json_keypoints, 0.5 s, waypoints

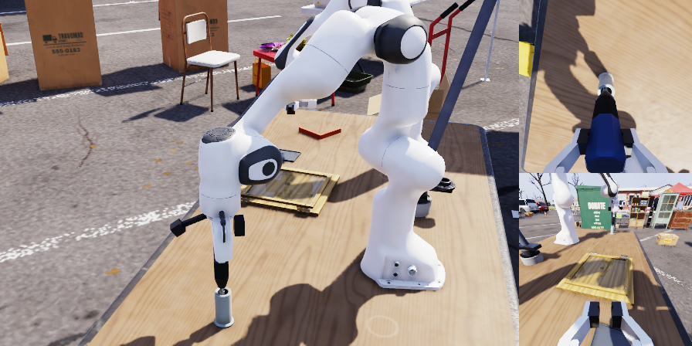R 501 -332 199, -16 98 -14, 99 16 0, 13. L 417 697 203, 2 0 -100, 41 -91 0, 32. Camera 34 1705 901, 25 -87 -43, -96 -28 0
{"right": {"points": [519.7, -449.2, 215.3, 484.4, -334.5, 198.8, 516.7, -329.2, 198.8]}, "left": {"points": [415.0, 696.4, 322.7, 427.8, 672.9, 202.8, 406.5, 720.7, 202.6]}}

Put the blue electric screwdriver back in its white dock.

{"right": {"points": [519.7, -449.2, 215.2, 484.4, -334.5, 198.8, 516.8, -329.3, 198.9]}, "left": {"points": [414.2, 695.4, 301.1, 420.7, 686.9, 181.2, 412.5, 705.1, 181.1]}}
